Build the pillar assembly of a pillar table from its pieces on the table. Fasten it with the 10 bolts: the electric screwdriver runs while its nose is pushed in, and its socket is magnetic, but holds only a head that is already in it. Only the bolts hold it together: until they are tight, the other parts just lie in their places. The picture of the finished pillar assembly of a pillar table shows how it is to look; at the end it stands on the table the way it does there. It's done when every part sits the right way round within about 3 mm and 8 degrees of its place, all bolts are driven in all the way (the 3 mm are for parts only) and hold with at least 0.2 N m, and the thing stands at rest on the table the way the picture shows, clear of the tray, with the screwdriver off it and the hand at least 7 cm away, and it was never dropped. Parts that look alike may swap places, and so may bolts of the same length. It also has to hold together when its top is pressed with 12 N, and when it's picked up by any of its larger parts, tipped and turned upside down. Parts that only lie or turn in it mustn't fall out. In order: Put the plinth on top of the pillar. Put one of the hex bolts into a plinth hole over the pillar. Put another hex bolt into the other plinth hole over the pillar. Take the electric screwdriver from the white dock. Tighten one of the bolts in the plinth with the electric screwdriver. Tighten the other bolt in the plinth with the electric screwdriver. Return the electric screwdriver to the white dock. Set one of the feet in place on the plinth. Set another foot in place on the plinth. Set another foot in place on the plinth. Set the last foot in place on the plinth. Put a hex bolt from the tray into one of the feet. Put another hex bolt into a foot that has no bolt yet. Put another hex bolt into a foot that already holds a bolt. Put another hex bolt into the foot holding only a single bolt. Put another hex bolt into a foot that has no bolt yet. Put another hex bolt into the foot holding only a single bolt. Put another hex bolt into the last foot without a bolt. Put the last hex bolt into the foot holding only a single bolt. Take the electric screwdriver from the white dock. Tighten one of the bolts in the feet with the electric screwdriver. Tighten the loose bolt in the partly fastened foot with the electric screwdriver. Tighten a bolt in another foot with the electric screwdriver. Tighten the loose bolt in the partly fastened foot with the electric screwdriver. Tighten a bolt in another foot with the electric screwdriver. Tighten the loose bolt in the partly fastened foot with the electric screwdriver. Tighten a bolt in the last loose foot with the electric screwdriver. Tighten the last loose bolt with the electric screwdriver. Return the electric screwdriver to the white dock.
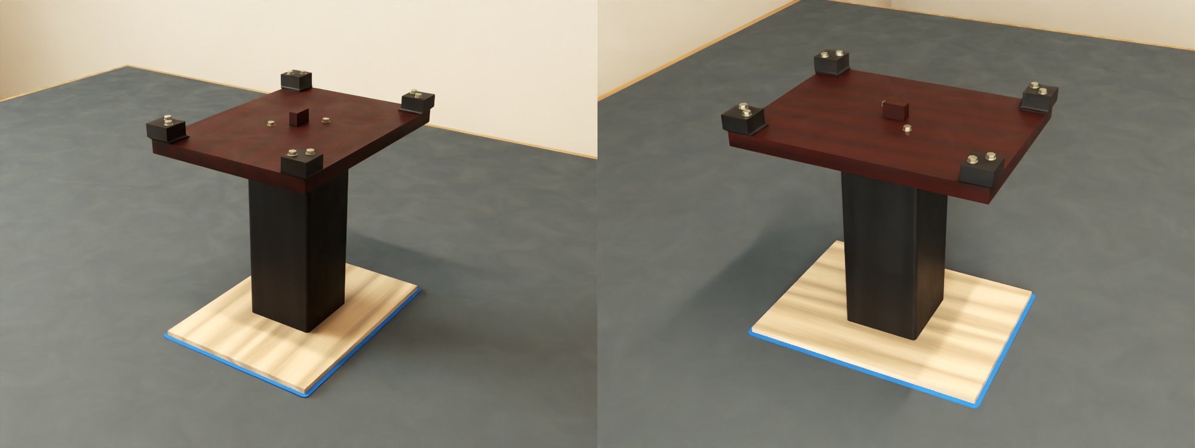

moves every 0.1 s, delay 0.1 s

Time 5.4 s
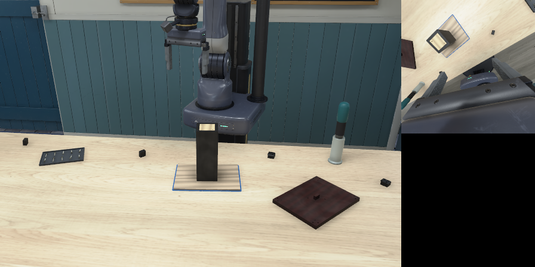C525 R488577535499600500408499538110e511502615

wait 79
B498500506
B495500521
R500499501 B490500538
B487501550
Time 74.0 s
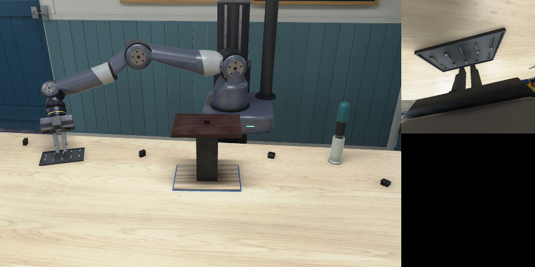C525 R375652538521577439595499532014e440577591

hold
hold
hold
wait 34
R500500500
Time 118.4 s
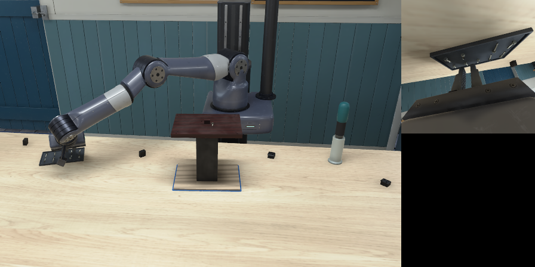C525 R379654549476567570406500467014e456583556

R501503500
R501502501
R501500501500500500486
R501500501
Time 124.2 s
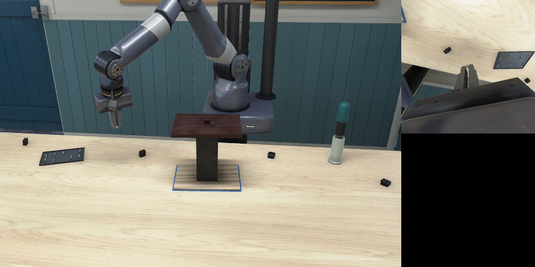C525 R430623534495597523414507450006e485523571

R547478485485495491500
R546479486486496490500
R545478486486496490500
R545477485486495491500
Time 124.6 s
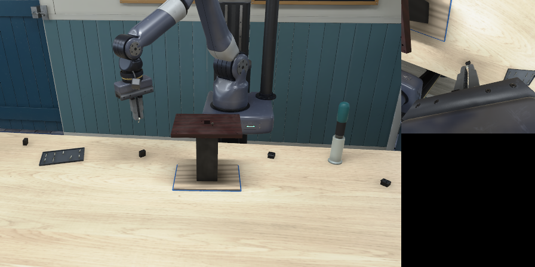C525 R450614528507600502418507443006e497513580

R545477486485495491500
R546479487485495491500
R545482487485495491500
R544487486485495491500
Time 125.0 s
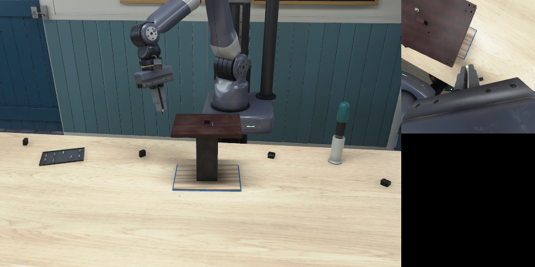C525 R470604522520596481423504436006e507507589

R543493485485495490500
R541499486486496491500
R537504488488496493500
R527506491491497495500
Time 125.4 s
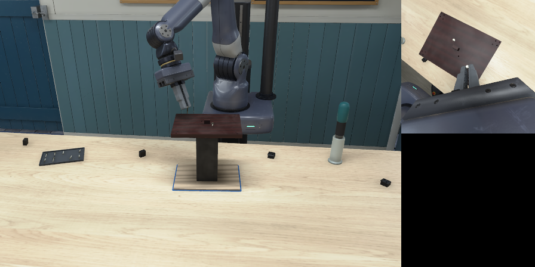C525 R490601516534586463428499431006e513505593

R516507495494498496500
R508507498
R503505500
hold
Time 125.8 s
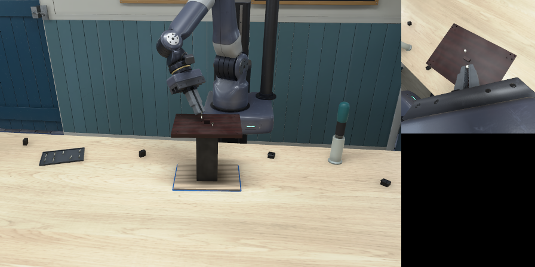C525 R498605514541581457430497428006e513505592

hold
hold
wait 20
R499501500
R498503500
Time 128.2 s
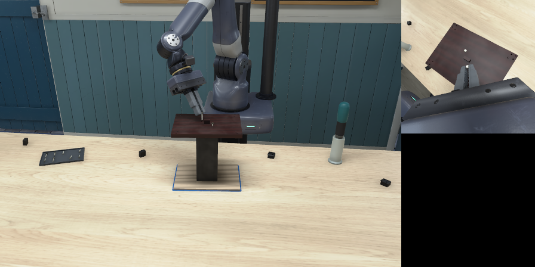C525 R499605514541581457430497428006e513505592

R499503500
R500502501
hold
hold
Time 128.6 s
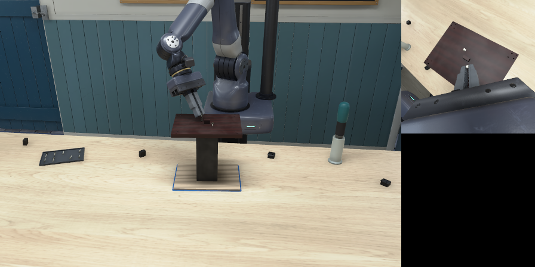C525 R498606514541581457430497428006e512505591

R500501500
hold
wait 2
R500501501
hold
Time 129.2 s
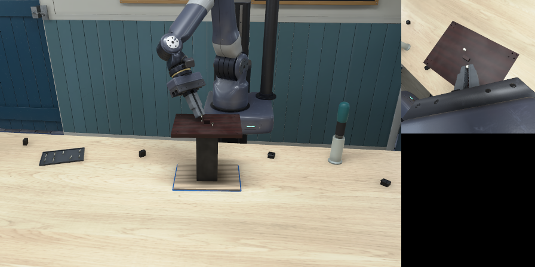C525 R498607514541581457430497428006e512505591

R500501501
R500502501
R500502501
R500502501
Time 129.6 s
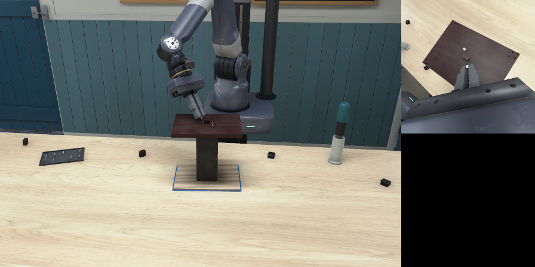C525 R498608514541580457430497428006e512505591

R499502501
hold
R500500501
hold
hold
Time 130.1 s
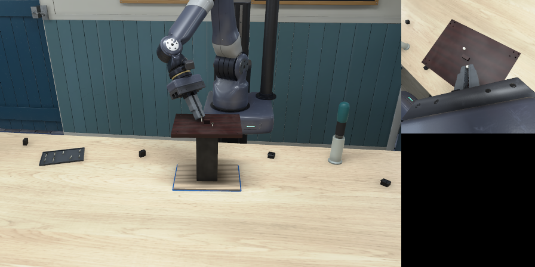C525 R498608514541580457430497428006e512505590

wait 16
R500499500
hold
R499499500
hold
hold
hold
hold
hold
hold
hold
hold
hold
hold
hold
hold
R500499500500500500515
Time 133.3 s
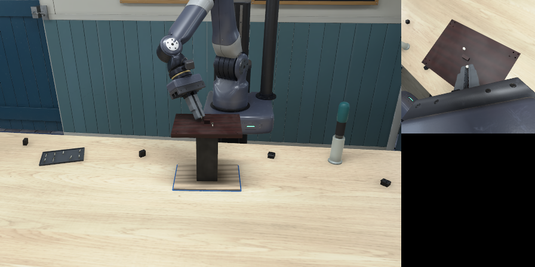C525 R498608514541581457430497428006e512505590

R500499500500500500506
hold
hold
hold
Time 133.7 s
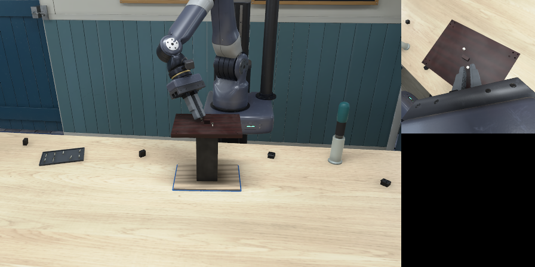C525 R498608514541581457430497428012e512505590

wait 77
R500497501
R500493502
R501488502
R504485502500500501540
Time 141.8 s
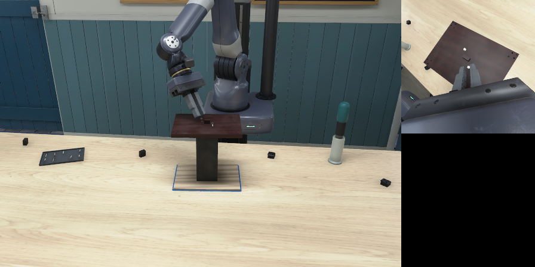C525 R498606514541581457430497428012e512505591

R512486504501500502540
R522488506503499502539
R534493507504498503500
R544498509505498505500
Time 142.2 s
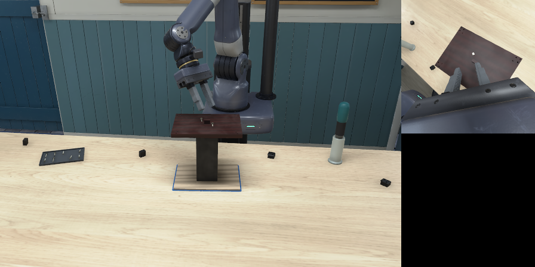C525 R505600516538583459431497428040e518503597

R548499509505499506500
R548499509505499505500
R548501509506498505500
R548502510506498505500
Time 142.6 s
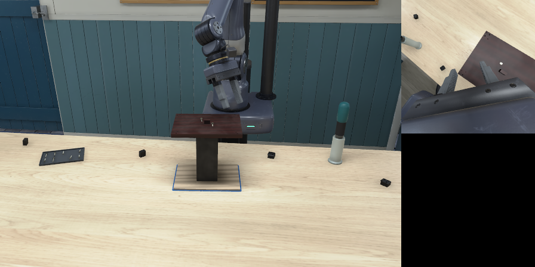C525 R526600519532589467433496426056e525502606

R549500510506498505500
R551497510505498505500
R550497509505498505500
R550498510506498505500
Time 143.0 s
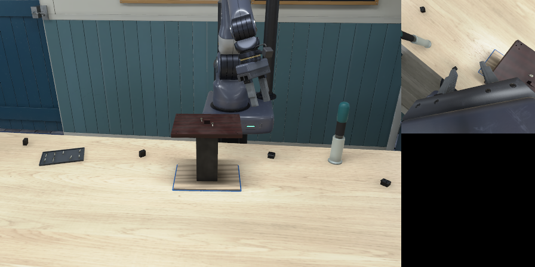C525 R549600523524594475435496424056e527502610

R548499509506499505500
R547500508506499505500
R546501508506498505500
R547502508506498505500
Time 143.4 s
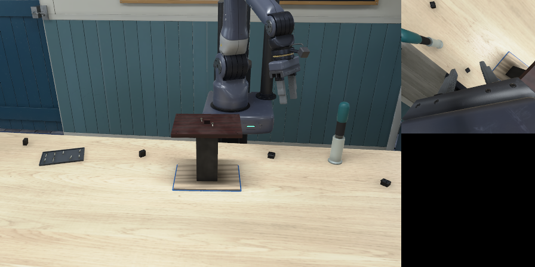C525 R570599527516597483436497423056e530502606

R548502509506498505500
R548501509506498504500
R549501508505498504500
R548502508505498505500
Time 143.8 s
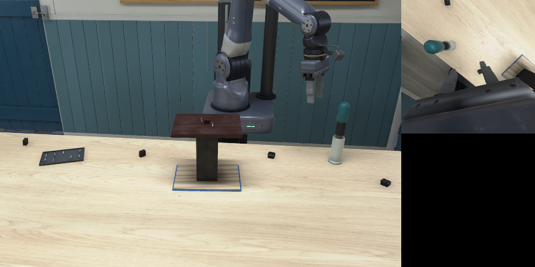C525 R592600531508599491439498421056e539504596

R545503509505499505500
R538505509505499504500
R528509506504499502500
R518511502502499501500
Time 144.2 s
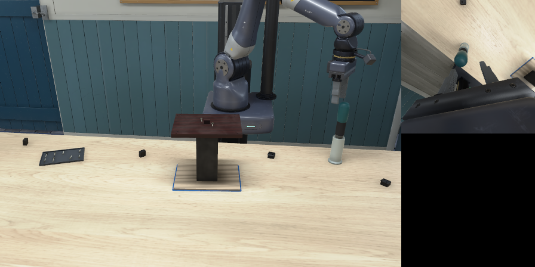C525 R611602534501600499440499420056e552508588

R509508500
R503504500
R499502500
hold
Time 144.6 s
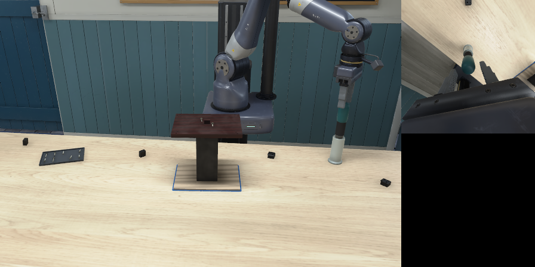C525 R615606534500600500441500419056e557511585

hold
R499499500500500500500
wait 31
R499502500
R499509500
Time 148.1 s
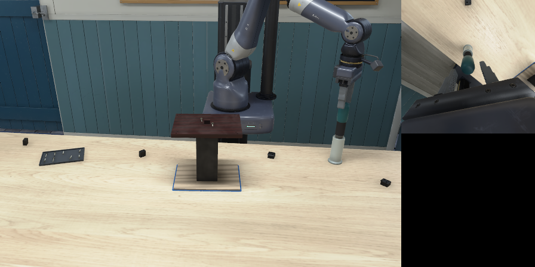C525 R614606534500600500441500419056e557511585

R500516500
R500522500
R500524500
R500521500
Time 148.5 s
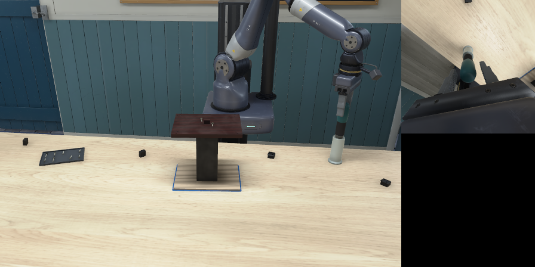C525 R615614534500600500441500419056e559512583

R500517500
R500512500
R500506500
R499502501
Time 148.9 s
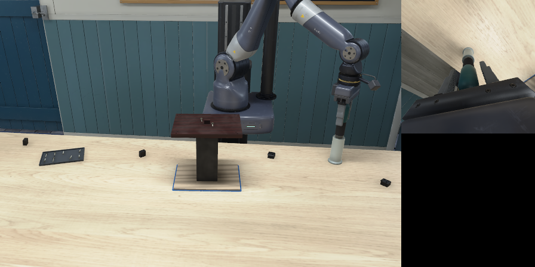C525 R615621534500600500441500419056e562514581

hold
hold
R499499500500500500460
R499499500500500500460
